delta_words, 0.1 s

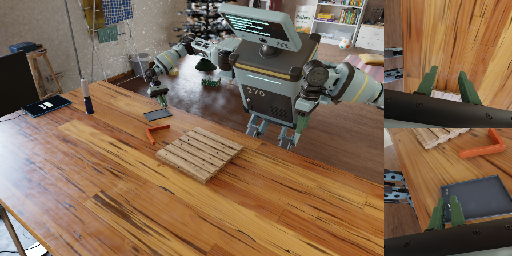R -155 776 1503, 41 58 -70, -86 0 -51, 11. L 403 551 899, 0 100 1, -63 1 -78, 41. Base. Camera 818, 0 53 85, 100 -1 0

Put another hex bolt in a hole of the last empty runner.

R down 7 ccw 6 close 2 L right 0 tipaway 0 B500500500
